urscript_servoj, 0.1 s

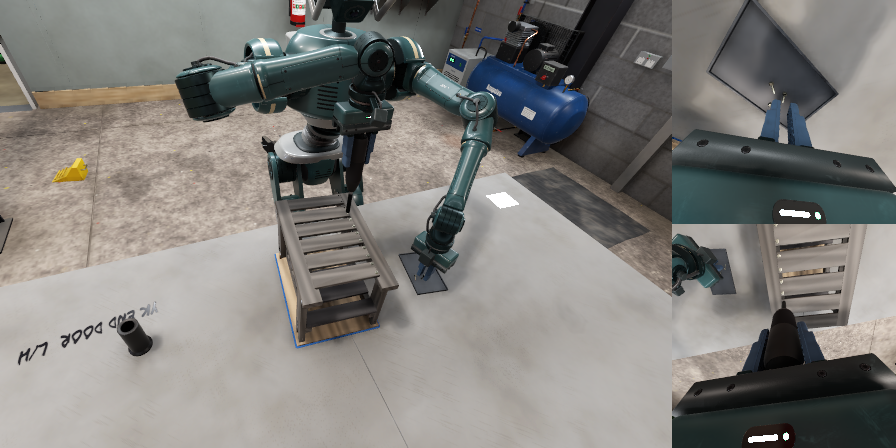R joints 105 34 -79 106 -73 105 -105, 401 -111 364, 1 0 -100, 0 -100 0, 37. L joints 92 10 -131 66 -69 54 157, 537 94 31, 1 1 -100, 95 31 1, 12. Torso joints 399. Base. Camera 914 -435 735, -63 36 -69, 41 90 10
servoj([1.8356, 0.5886, -1.3751, 1.8414, -1.2676, 1.8325, -1.8262]) # right
rq_move(170) # right
servoj([1.5974, 0.1676, -2.2911, 1.1461, -1.2055, 0.9437, 2.7420]) # left
rq_move(228) # left
set_torso([0.399])
set_base([0.000, 0.000, 0.0000])

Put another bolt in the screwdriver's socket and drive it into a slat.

servoj([1.8284, 0.5888, -1.3789, 1.8405, -1.2659, 1.8298, -1.8281]) # right
rq_move(254) # right
servoj([1.5969, 0.1671, -2.2905, 1.1441, -1.2043, 0.9452, 2.7405]) # left
